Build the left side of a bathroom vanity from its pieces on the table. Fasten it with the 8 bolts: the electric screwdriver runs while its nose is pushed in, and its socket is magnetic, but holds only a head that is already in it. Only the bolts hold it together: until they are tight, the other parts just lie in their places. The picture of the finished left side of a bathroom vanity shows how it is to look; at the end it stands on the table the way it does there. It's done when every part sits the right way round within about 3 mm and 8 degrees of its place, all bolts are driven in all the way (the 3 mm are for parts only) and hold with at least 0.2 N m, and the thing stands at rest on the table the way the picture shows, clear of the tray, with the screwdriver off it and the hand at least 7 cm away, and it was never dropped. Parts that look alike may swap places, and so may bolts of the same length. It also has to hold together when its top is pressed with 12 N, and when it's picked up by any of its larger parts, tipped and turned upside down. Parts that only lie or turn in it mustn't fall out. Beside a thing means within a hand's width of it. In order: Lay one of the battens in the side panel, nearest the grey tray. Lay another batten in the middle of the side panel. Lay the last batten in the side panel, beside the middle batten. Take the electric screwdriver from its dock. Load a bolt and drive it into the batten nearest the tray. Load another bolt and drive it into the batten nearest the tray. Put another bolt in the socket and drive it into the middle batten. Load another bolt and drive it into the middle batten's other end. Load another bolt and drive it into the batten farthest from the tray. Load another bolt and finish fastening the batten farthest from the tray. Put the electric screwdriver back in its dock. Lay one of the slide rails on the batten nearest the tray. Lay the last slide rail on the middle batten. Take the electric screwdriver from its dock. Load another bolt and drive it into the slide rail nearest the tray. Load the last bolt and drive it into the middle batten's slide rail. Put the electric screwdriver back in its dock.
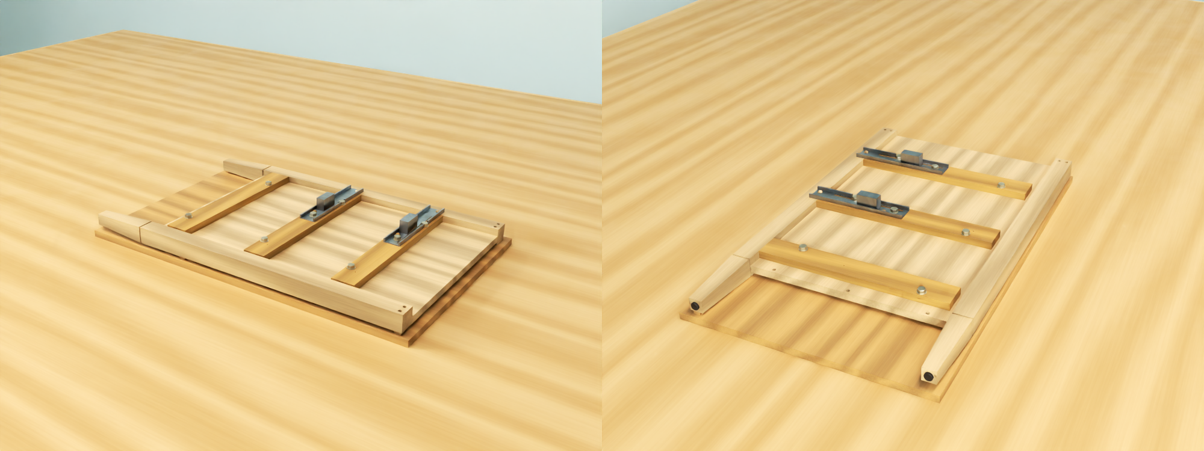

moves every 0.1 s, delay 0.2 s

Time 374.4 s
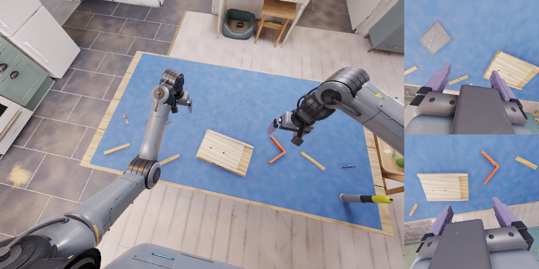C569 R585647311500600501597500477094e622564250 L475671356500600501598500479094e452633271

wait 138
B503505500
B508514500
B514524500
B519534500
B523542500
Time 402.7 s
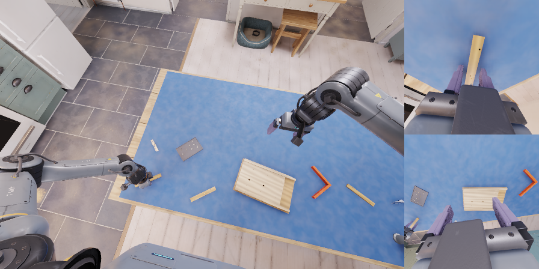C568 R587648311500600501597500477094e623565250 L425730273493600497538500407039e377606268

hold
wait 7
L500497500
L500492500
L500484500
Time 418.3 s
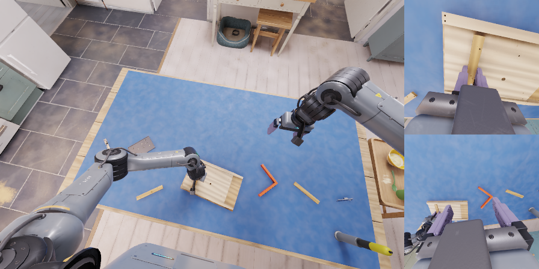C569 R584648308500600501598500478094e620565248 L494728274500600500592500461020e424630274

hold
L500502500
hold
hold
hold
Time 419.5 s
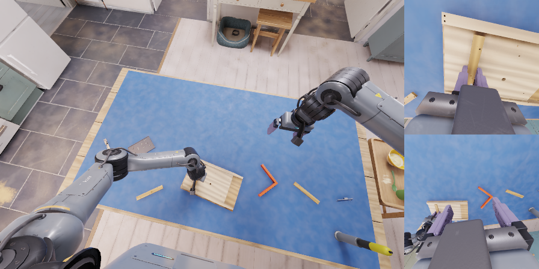C569 R584648308500600501598500478094e620565248 L494728274500600500592500461020e424630274

hold
L499499500
L500496500
L500491500
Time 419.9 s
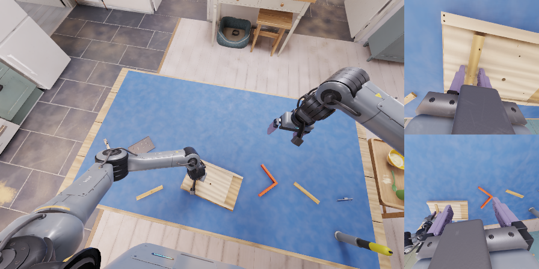C569 R584648308500600501598500478094e620565248 L494728274500600499592500461032e424630274

L501485500
L500480500
L500478500
L500480500
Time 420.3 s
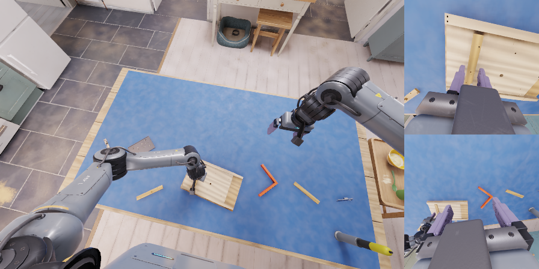C569 R584648308500600501598500478094e620565248 L494723273500600499592499461032e423630274

L500485501
L500491501
hold
hold
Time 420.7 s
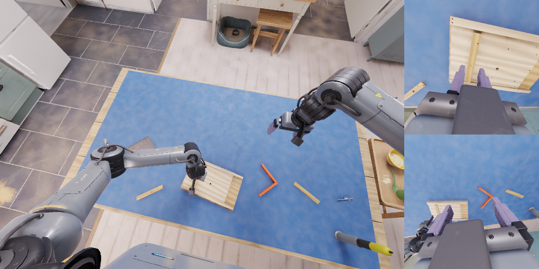C569 R584648308500600501598500478094e620565248 L494715274500600499592499461032e422628276

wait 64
L500499500500500500504
L496499498500502500500
L490499496500504500505
L478500492500507500500
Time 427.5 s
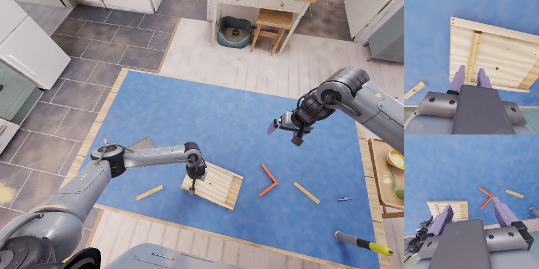C569 R584648308500600501598500478094e620565248 L494715274500600499592500461032e422628276

L466499489501510500510
L458499486500513500500e460488496
L456499485500515500504
L455498486500515500500
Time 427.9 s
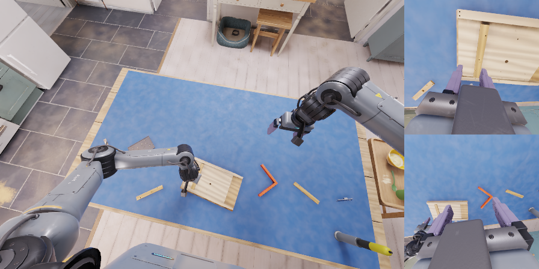C569 R584648308500600501598500478094e620565248 L485714271500600500587500451042e413627275

L453498484500514500504
L454499485500514499500
L455499486500515500505
L456499486500515500500
